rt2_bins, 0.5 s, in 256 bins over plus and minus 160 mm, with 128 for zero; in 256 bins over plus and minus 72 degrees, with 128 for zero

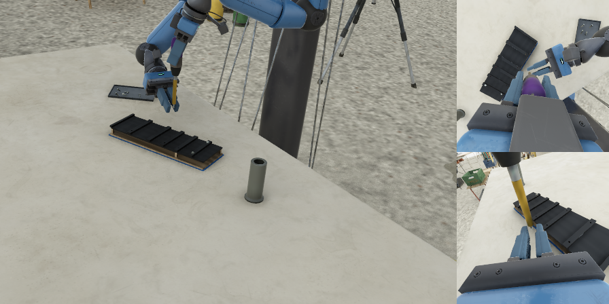R 413 64 72, 16 91 -39, 98 -18 0, 16. L 416 71 224, 25 -24 -94, -70 -71 -1, 38. Base. Camera 1222 1280 735, -57 -67 -48, -79 61 9

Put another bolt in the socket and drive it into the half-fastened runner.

0 121 73 135 109 131 138 232 128 131 128 128 128 129 180 128 128 128
